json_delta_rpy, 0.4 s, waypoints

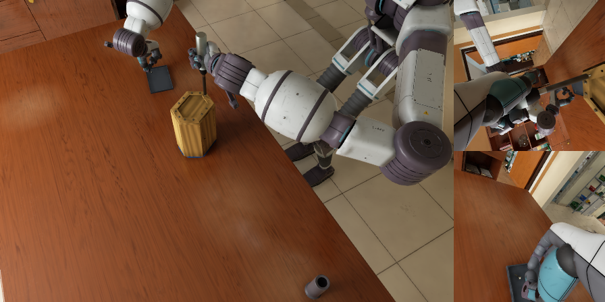R 741 -381 39, -2 -1 -100, -76 -65 2, 0, tips 24 46 133, 27 71 135, 9 54 93. L 720 -34 331, 66 -65 -37, 71 70 4, 0, tips 85 -117 98, 31 -42 85, 7 -42 71. Base. Camera 962 710 1008, -26 -49 -83, -89 46 1

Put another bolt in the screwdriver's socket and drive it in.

{"right": {"position": {"x": 0.0, "y": 0.1, "z": 0.9}, "thumb": {"thumb_x": 0.1, "thumb_y": -0.3, "thumb_z": 0.2}, "index": {"index_x": 0.2, "index_y": 0.3, "index_z": -0.1}, "middle": {"middle_x": 0.0, "middle_y": 0.1, "middle_z": 0.2}}, "left": {"position": {"x": 0.0, "y": 0.0, "z": -10.0}, "rotation": {"roll": -0.4, "pitch": 0.4, "yaw": 0.6}, "thumb": {"thumb_x": -1.5, "thumb_y": -1.1, "thumb_z": 0.3}, "index": {"index_x": 0.7, "index_y": -1.2, "index_z": -5.9}, "middle": {"middle_x": 0.0, "middle_y": -3.4, "middle_z": -1.4}}, "base": {"forward": 0.2, "left": 0.0, "turn_left": 0.0}}
